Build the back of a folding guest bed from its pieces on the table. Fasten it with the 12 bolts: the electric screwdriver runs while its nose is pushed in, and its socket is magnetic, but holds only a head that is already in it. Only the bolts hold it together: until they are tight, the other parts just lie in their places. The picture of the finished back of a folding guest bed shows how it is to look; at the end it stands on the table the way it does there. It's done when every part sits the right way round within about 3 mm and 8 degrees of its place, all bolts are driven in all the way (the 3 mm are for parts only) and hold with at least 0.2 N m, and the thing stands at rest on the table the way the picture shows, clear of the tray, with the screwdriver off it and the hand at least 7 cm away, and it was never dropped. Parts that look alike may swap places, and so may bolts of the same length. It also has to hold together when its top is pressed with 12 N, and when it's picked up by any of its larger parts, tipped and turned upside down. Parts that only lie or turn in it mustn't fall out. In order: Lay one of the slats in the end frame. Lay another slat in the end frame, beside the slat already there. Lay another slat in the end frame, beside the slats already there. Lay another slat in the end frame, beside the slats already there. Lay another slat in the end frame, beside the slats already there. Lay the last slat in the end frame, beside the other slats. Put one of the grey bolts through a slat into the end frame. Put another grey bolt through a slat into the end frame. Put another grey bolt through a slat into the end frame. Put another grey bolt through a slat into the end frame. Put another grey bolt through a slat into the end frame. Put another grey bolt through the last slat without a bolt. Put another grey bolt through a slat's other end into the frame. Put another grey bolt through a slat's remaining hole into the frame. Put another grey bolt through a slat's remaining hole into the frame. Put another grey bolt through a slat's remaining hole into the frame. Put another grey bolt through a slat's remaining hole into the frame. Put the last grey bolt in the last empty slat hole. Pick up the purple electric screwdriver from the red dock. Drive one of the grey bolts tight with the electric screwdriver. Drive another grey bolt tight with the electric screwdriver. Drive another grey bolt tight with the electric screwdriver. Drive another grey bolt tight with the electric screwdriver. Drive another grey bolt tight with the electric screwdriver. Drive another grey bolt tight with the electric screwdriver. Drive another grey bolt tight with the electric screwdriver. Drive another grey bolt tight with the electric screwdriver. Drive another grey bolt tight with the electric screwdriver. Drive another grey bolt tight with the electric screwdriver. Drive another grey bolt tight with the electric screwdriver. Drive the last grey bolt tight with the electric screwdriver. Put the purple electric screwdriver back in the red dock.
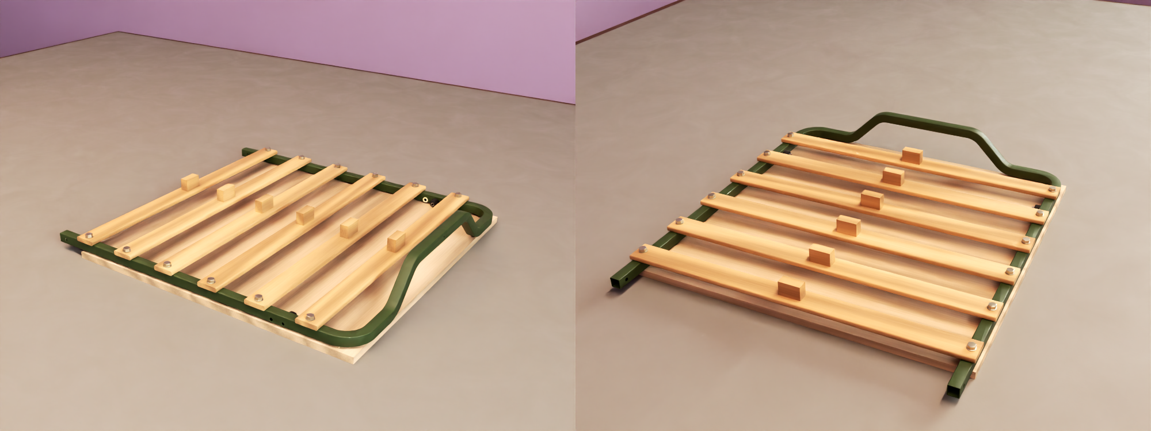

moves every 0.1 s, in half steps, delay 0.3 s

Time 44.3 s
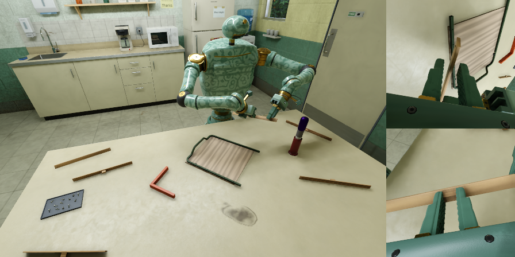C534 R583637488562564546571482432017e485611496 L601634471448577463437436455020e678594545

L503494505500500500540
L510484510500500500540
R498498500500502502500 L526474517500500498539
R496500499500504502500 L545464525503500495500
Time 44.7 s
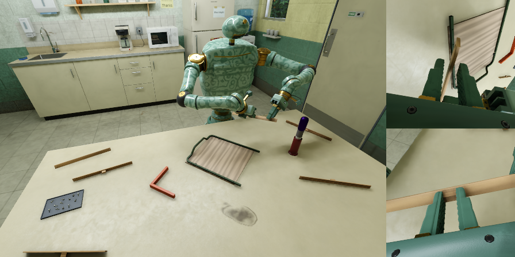C534 R583638488562564546571482432017e485611496 L601634471448577463437436455031e678594545

R481504490500512508500 L564470530506500490500
R458508477502528518500 L580486535511500485500
R433510466502542528500 L594500534516498480500
R413512458504550536500 L601508530517498478500
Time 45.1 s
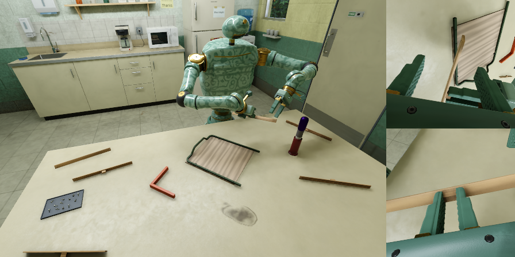C534 R581638487562566544568484428017e483611496 L611628476452580464435440453070e683589551

R403514454505554540500 L605512529519500477500
R403516452505556540500 L606512531519500477500
R403516450503556540500 L606512531517500478500
R401516451503556540500 L606512531517498476500e512480524
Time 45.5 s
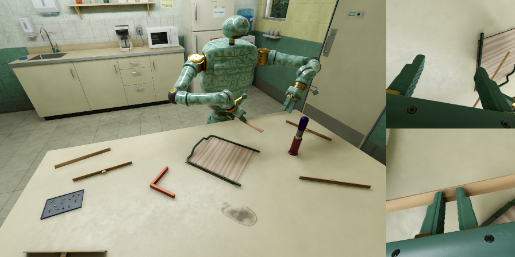C534 R563641478556580524539500408017e469605499 L632629483465590474428457446070e689584559

R399516453505556540500 L608514533519498475500
R396516456505556540500 L610514534519498475500
R396516456503556542500 L608514533517500478500
R396518458503556542500 L602512532517500478500
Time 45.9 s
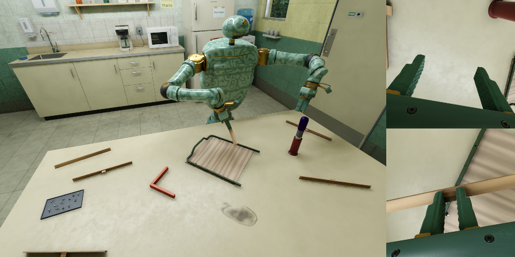C534 R542645467536593507495509401017e460598501 L656632489482597486422477441070e691581565

R410522463504548536500 L584508526514498480500
R430528473502536526500 L555504518511498485500
R455530484500522518500 L531502511506500490500
R478526495500510508500 L513500505
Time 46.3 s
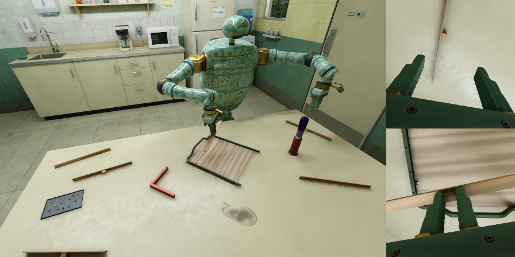C534 R520650458509600501454505412017e457593502 L677634496497600498421496439070e693580569

R494518499
hold
hold
hold
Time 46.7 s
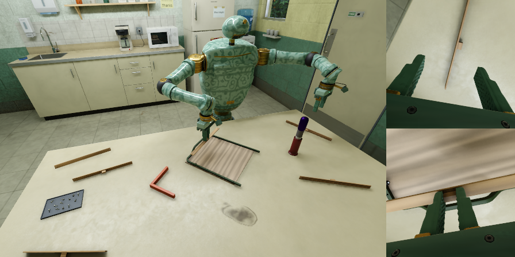C534 R513655456501600500444501417017e458595502 L681634497501600500421501439070e693580569

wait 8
R500500502
R498512500
R498526498
R495536497
R493542495498500498500
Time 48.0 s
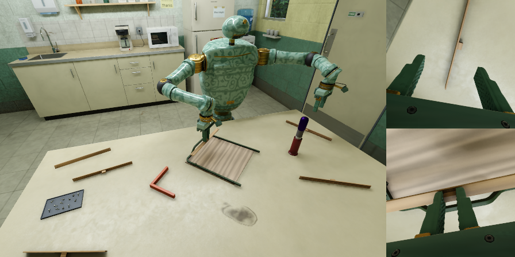C534 R514656456501600500444501417017e458595502 L681634497501600500421501439070e693580569

R495536497
R497524497
R500514498
R500508500
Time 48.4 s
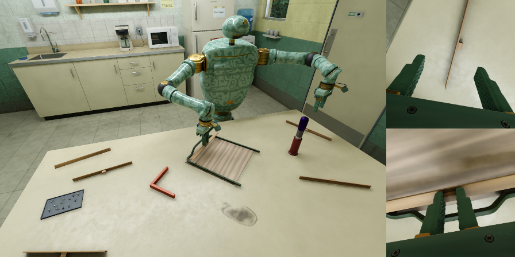C534 R512665455502600500444501417017e458599503 L681634497501600500421501439070e693580569

R500504500
hold
hold
hold
